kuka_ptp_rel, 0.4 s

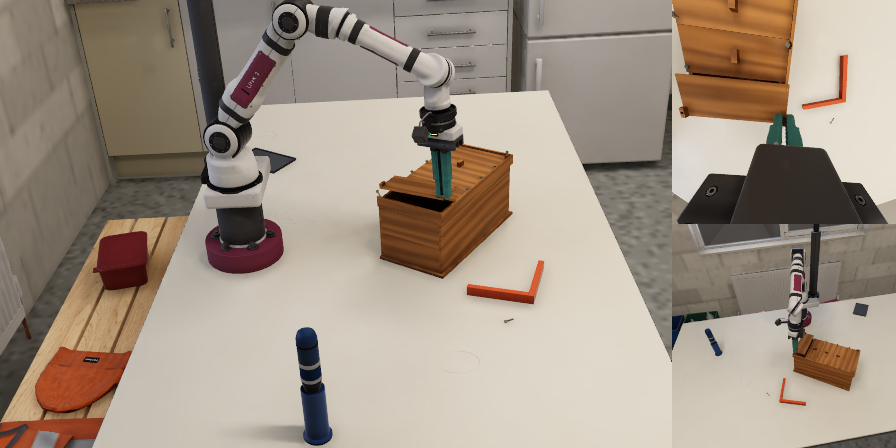R joints 14 29 87 -21 71 -90, 436 -113 196, 5 -3 -100, 84 -54 6, 5. Camera 363 -1603 975, -8 87 -49, 100 5 -8

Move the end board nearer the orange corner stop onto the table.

PTP_REL {A1 -0.07, A2 -0.82, A3 -1.89, A4 -1.12, A5 3.34, A6 -1.13}
GRIP(0.1)
